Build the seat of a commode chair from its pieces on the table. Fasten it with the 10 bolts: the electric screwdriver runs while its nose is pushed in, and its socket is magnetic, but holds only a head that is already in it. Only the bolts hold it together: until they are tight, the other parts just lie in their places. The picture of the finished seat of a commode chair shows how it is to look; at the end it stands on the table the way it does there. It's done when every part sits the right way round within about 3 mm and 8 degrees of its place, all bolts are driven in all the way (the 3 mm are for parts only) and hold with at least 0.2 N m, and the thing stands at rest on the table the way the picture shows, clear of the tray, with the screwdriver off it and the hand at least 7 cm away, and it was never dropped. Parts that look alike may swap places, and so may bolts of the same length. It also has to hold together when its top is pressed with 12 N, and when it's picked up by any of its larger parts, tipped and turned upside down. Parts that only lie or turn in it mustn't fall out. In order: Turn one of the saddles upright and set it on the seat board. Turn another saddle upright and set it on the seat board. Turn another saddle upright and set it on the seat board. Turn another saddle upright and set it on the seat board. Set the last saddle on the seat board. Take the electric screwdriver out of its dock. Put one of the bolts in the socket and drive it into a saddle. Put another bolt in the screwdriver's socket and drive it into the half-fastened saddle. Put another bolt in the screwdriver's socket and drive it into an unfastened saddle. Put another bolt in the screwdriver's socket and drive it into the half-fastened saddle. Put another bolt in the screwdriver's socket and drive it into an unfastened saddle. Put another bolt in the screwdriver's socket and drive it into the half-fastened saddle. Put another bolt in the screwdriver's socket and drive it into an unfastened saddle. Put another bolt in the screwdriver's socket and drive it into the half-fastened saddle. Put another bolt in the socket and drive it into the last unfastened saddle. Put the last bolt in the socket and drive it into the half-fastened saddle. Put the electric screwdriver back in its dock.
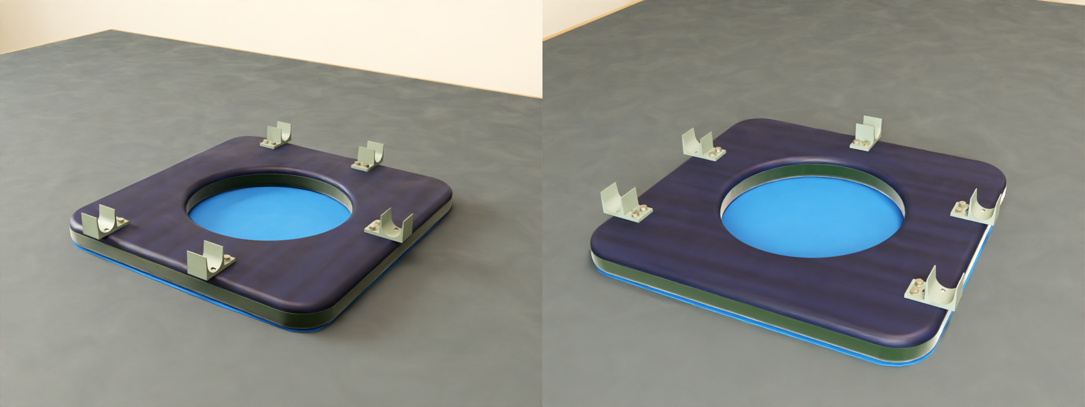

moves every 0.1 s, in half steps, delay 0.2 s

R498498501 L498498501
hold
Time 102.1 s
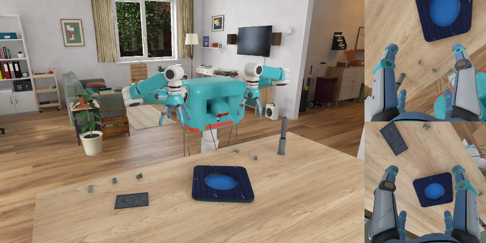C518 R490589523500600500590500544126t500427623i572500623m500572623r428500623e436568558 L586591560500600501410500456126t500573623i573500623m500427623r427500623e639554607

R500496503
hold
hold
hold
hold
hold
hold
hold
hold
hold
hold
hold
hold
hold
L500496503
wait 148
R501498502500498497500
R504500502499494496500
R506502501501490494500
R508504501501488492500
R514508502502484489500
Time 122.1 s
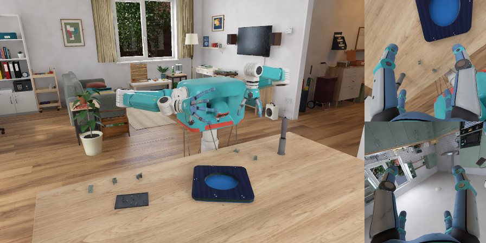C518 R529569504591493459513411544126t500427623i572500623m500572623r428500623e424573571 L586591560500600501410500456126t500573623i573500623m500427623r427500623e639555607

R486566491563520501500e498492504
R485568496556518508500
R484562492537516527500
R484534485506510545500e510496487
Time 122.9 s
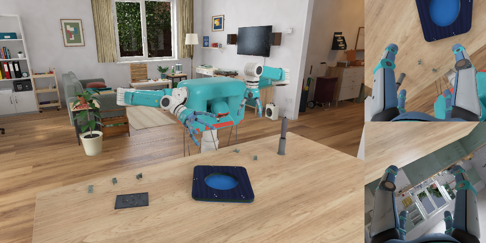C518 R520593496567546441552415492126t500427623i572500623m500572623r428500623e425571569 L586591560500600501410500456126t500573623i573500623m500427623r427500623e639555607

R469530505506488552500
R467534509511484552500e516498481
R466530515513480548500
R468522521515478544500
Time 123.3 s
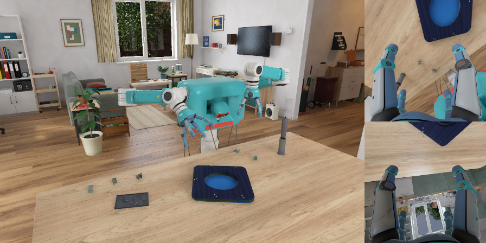C518 R514599497551569448579438495126t500427623i572500623m500572623r428500623e428571566 L586591560500600501410500456126t500573623i573500623m500427623r427500623e639554607

R469518525515476541500e514494485
R470512527516474538500
R471506529515474534500
R473504530517476530500e512492489
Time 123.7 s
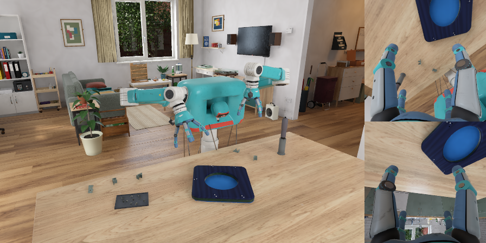C518 R506605503530589467595471508126t500427623i572500623m500572623r428500623e432569562 L586591560500600501410500456126t500573623i573500623m500427623r427500623e639554607

R474498529517476527500
R477494527515476524500
R479494525515476521500e511494492
R481492524514478519500
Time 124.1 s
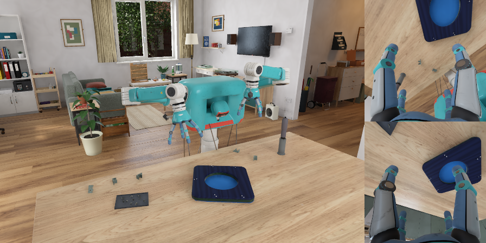C518 R501606509517597481597487522126t500427623i572500623m500572623r428500623e433568560 L586591560500600501410500456126t500573623i573500623m500427623r427500623e639554607

R482488523512482516500
R484488519512484513500
R486490515510486510500e506492495
R491492512509488508500
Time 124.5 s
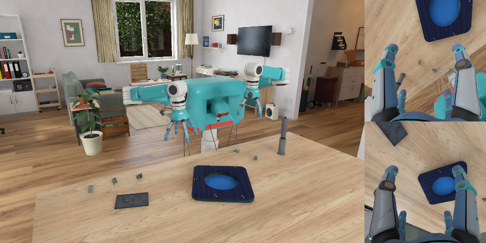C518 R497605514506600493593497536126t500427623i572500623m500572623r428500623e435567559 L586591560500600501410500456126t500573623i573500623m500427623r427500623e639554607

R493492510506492508500
R494494509504494505500
hold
hold
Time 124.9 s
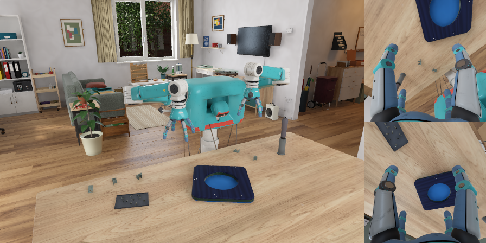C518 R494604516500600499590500543126t500427623i572500623m500572623r428500623e437566557 L586591560500600501410500456126t500573623i573500623m500427623r427500623e639554607

hold
hold
hold
hold
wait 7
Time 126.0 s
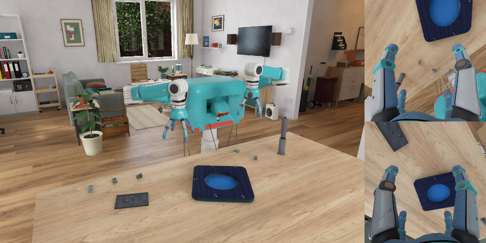C518 R494604517500600500590500544126t500427623i572500623m500572623r428500623e437566557 L586591560500600501410500456126t500573623i573500623m500427623r427500623e639554607

hold
hold
hold
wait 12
R500490503 L500490503
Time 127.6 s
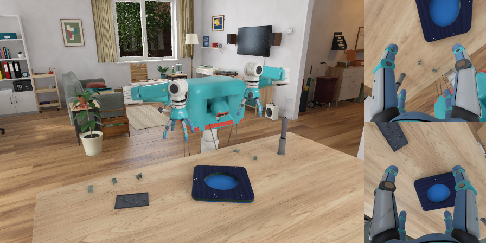C518 R494604517500600500590500544126t500427623i572500623m500572623r428500623e437566558 L586591560500600501410500456126t500573623i573500623m500427623r427500623e639554607

R500478503 L500478503
R498462501 L498462501e498464504
R498448501 L498448501e498446504
R500442503e503476490 L500442503e500442503
R500448503 L500450503e502448499
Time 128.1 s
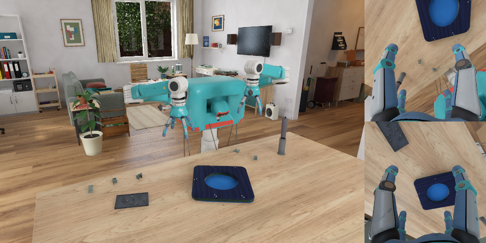C518 R494599517500600500590500544126t500427623i572500623m500572623r428500623e437564557 L586587560500600501410500456126t500573623i573500623m500427623r427500623e638550607

R500458500 L500456500e502454499
R498468501e506494491 L500468500e503468498
hold
R498498501
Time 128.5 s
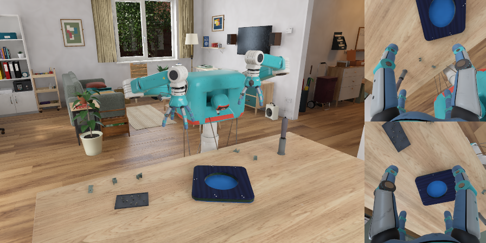C518 R494588517500600500590500544126t500427623i572500623m500572623r428500623e438557556 L586576560500600501410500456126t500573623i573500623m500427623r427500623e638539608

hold
hold
hold
hold
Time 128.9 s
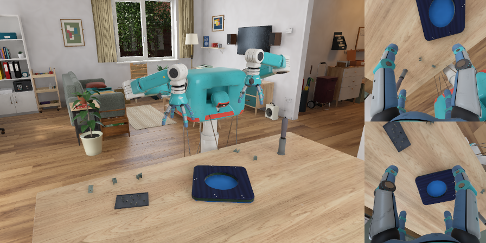C518 R494587517500600500590500544126t500427623i572500623m500572623r428500623e438559555 L586575560500600501410501456126t500573623i573500623m500427623r427500623e638537608

hold
hold
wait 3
R503496500 L500496503 B499500503
R509496498500498500500 L504496505500498500500 B498500509
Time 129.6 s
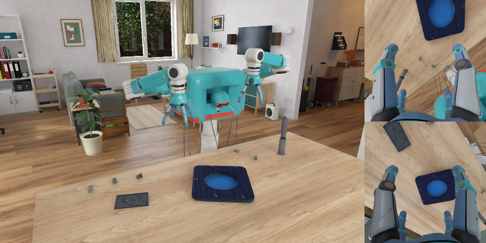C518 R494587517500600500590500544126t500427623i572500623m500572623r428500623e438559555 L586575560500600501410500456126t500573623i573500623m500427623r427500623e638537608

R516496495500496500500 L512496509500496500500 B497500517
R525496494500494500500 L518496511500494500500 B495500525
R531496495500494500500 L520496513500494500500 B493501531
R532498496500494500500 L521496515500494500500 B492502537
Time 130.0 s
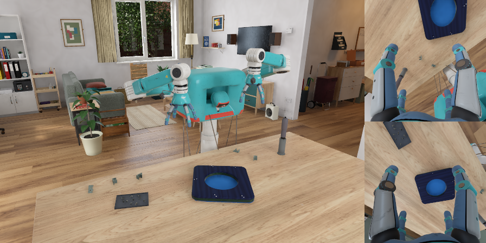C518 R500587515500600500587500549126t500427623i572500623m500572623r428500623e445560549 L590575563500600501413501451126t500573623i573500623m500427623r427500623e641537614

R530498497500494500500 L521498515500494500500 B491503542
R532498499500494500500 L521498515500494500500 B490504549
R534496499500494500500 L522496516500494500500 B489505558
R538496501500494500500 L524496519500494500500 B487507565
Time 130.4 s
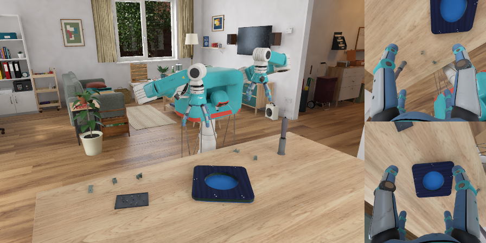C518 R519587513500600500579500561126t500427623i572500623m500572623r428500623e461561539 L601575574500600501421500439126t500573623i573500623m500427623r427500623e647537630

R540498503500494500500 L523498521500494500500 B486508573
R539496506499494498500 L521496522500494500500 B486509583
R543496508499492498500 L523496525500492500500 B486511589
R540496510498492501500 L522498526500492500500 B485513594
